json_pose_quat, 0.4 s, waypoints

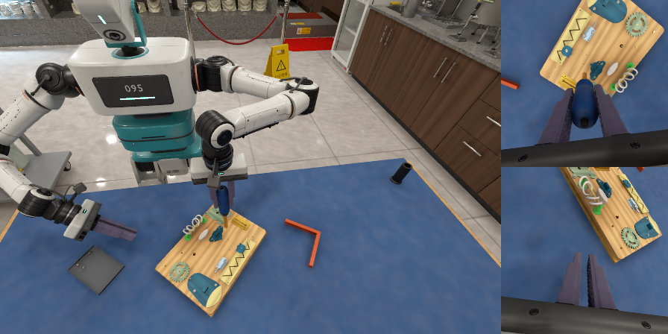R 414 -81 70, 13 74 -66, 92 16 35, 10. L 435 228 230, 0 0 -100, 1 -100 0, 32. Base. Camera 801 238 768, -67 12 -73, 15 99 2
{"right": {"position": [0.414, -0.081, 0.070], "rotation": [0.179, -0.534, -0.740, -0.368], "gripper": 0.010}, "left": {"position": [0.435, 0.228, 0.230], "rotation": [0.001, -1.000, -0.006, 0.002], "gripper": 0.032}, "base": [0.000, 0.000, 0.000]}

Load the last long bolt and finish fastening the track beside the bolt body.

{"right": {"position": [0.432, -0.119, 0.065], "rotation": [0.094, -0.511, -0.802, -0.294]}, "left": {"position": [0.464, 0.293, 0.203], "rotation": [0.004, -1.000, -0.007, 0.001], "gripper": 0.023}}
